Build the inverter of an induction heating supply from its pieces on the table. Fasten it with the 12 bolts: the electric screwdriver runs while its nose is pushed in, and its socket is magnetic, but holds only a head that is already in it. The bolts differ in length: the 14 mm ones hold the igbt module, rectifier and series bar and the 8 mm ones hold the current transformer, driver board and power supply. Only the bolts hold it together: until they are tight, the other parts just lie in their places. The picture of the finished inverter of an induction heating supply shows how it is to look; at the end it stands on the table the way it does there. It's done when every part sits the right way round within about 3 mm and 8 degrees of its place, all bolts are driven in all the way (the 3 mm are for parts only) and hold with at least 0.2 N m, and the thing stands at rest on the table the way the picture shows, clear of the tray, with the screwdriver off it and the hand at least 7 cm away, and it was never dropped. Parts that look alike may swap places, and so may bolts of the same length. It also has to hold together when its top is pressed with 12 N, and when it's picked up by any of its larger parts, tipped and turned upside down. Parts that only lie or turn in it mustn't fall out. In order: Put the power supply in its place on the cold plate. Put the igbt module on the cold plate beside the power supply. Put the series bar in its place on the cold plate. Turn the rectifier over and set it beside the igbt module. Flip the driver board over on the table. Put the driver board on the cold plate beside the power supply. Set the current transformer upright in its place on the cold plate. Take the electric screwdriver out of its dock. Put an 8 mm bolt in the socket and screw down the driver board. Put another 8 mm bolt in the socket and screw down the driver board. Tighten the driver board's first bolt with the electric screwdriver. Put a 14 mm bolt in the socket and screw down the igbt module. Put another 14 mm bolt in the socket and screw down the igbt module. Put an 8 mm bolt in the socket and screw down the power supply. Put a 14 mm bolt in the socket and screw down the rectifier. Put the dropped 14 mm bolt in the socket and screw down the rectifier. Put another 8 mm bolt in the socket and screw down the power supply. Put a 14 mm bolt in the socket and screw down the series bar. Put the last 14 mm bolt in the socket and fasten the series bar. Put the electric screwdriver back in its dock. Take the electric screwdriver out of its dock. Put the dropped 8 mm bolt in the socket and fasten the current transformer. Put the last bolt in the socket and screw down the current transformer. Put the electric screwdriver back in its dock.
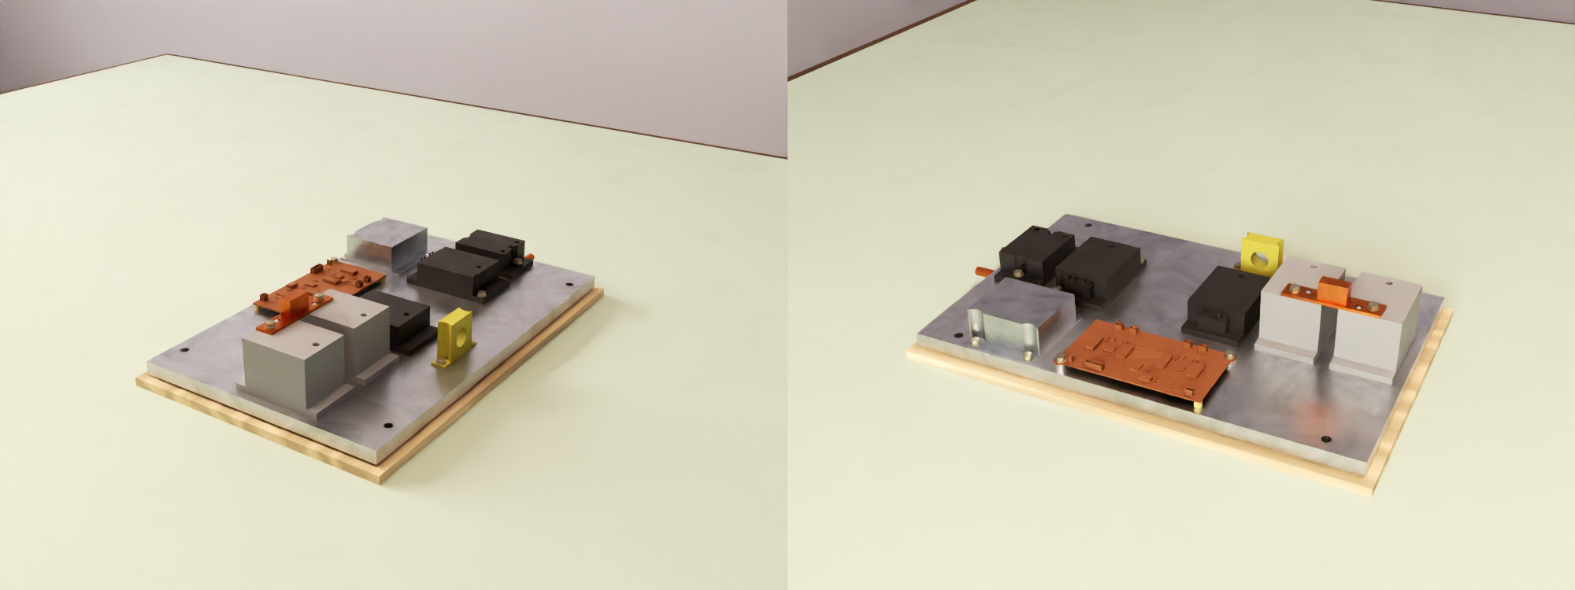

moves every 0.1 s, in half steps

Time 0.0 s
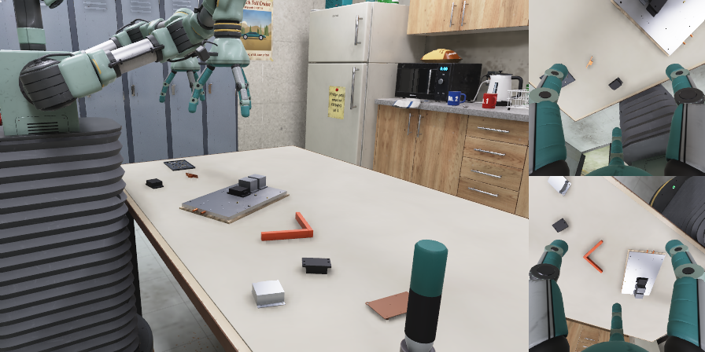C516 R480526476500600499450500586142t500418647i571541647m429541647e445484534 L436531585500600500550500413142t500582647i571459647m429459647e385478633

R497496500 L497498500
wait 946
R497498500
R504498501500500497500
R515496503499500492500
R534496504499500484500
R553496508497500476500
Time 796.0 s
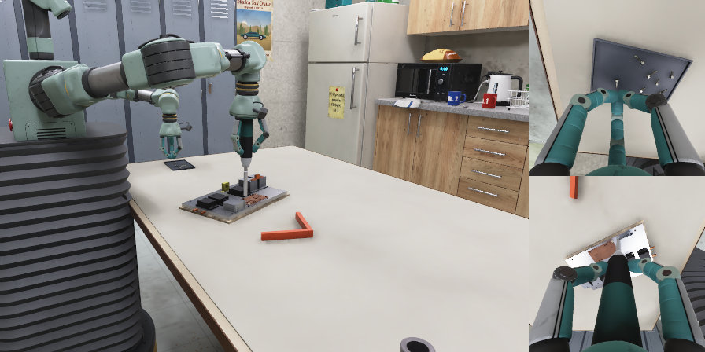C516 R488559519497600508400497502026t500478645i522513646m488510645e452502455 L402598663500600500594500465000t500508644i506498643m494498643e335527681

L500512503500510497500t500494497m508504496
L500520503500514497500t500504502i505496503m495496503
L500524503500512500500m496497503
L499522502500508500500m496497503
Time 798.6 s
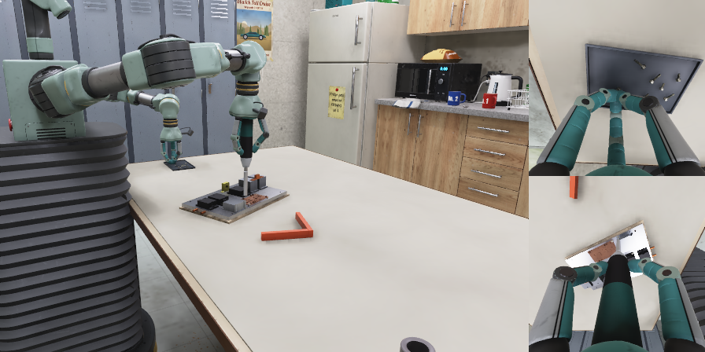C516 R488559519497600508400497502026t500478645i522513646m488510645e452502455 L403603663500600500591500458000t500504646i505499645m495495647e335530681

L497482500t500472479i468517469m534521466
L497472500i467517468m534522465
L497468500t500471478i466518467m535523464
L496472499t500470477i466518466m535523463
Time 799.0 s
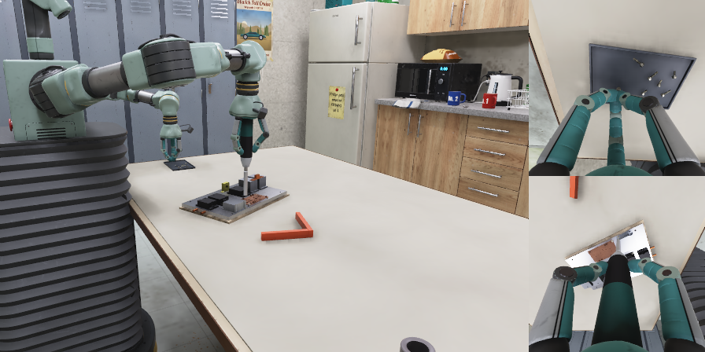C516 R488558519497600508400497502026t500478645i522513646m488510645e452502455 L402600664500600500591500458000t500504646i505499645m496495647e335528681

L496482499i465518465m536523462
hold
hold
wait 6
Ri463479473
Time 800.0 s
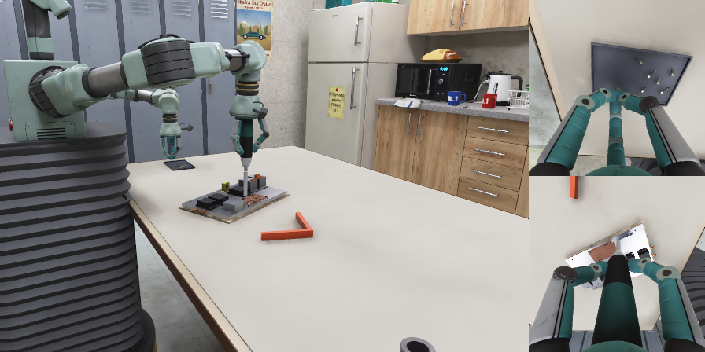C516 R488558519497600508400497502026t500478645i522513646m488510645e452502455 L402598664500600500591500458000t500503646i505499645m496495647e335527681

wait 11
Ri464478473
hold
hold
hold
hold
hold
R497492500 L498494499
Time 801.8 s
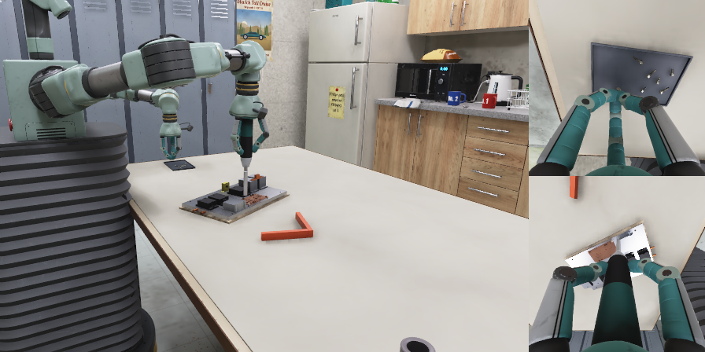C516 R488558519497600508400497502026t500478645i522513646m487510645e452502455 L402598664500600500591500458000t500503646i505499645m496495647e335527681

R498488499 L498488499
R496482502 L502480494498506499500
R491476509502502501500 L506474487497512498500
R485470521505508503500 L514468476493522495500
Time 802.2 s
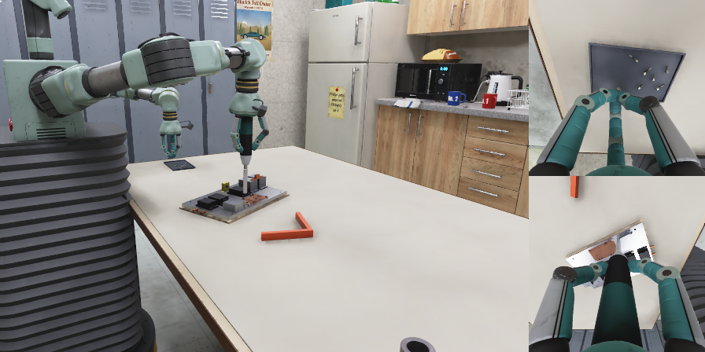C516 R487556520496600508400496503026t500478645i522513646m487510645e452501455 L403596663501600499589499455000t500503646i505499645m496495647e335526681

R476466537508512506500 L522464462490532490500
R468468556511518508500 L533464445485546487500
R457472575515524510500 L543468432483558483500
R450478589518528513500 L549474420481568479500
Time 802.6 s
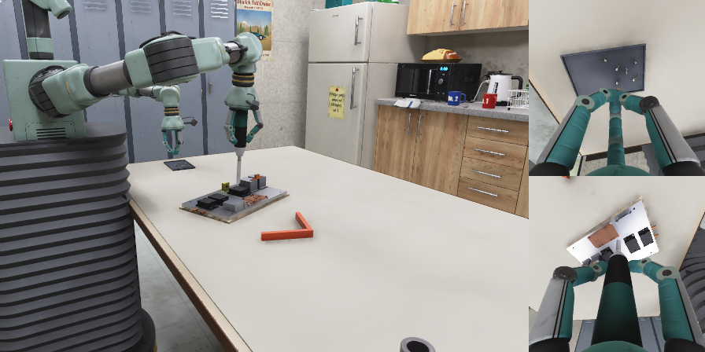C516 R484553527494599514401492511026t500478645i522513646m487510645e453501458 L408591655506600492578491438000t500503646i505499645m496495647e337525681

R443482599520532517500e520508538 L554478413481574475500
R438486606521532519500 L556480410480578469500
R437486607522534521500 L555480407481578467500
R436486609521534522500 L555482407484576464500
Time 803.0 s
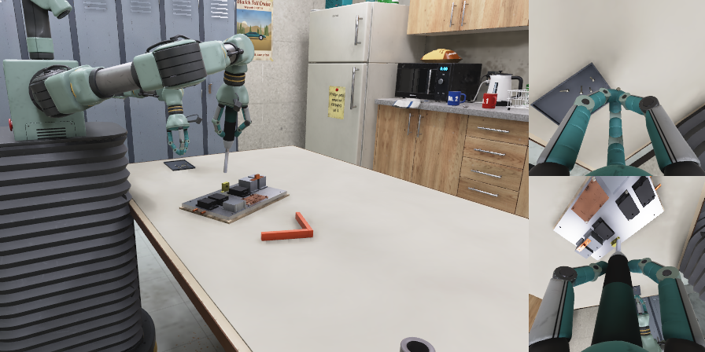C516 R473551546487595528406479528026t500478645i522513646m488510645e456502463 L418588639515596476538472412000t500503646i505499645m496495647e343526679

R436486609521534522500 L554482409486576461500
R436486609520532524500 L554480409485574458500
R437486610519532525500 L556480410488574455500
R439486608519532525500 L555480411489570453500
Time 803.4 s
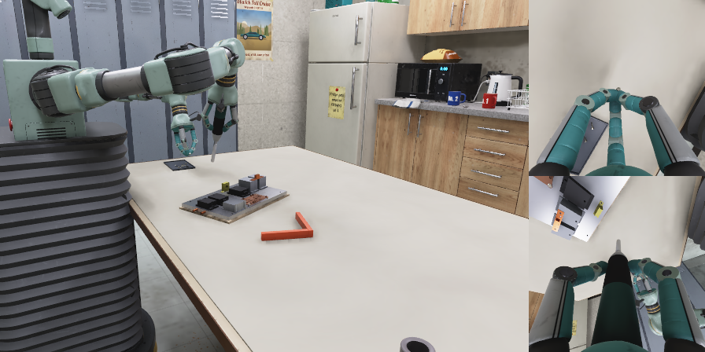C516 R463549564481590540416464541026t500478645i522513646m488510645e459506471 L428585624523589461493462408000t500503646i505499645m496495647e349530677

R441486605518530527500 L554482413492566453500
R446488594517528524500e516520553 L548484421494558457500
R451488580514522522500 L541486431496550461500
R461490563510518517500 L531488446496540468500
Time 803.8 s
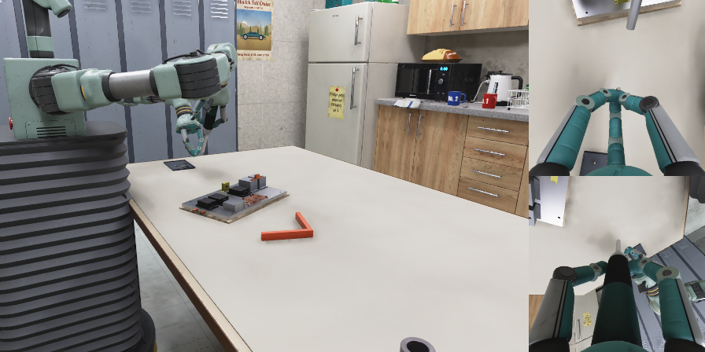C516 R455547580477583550429450549026t500478645i522513646m488510645e462509479 L436582612528582450456465417000t500503646i505499645m496495647e356534674

R472492544508512513500 L520492461496528475500
R480494528506508509500 L513494475497518483500
L506496487
R494496505502502501500
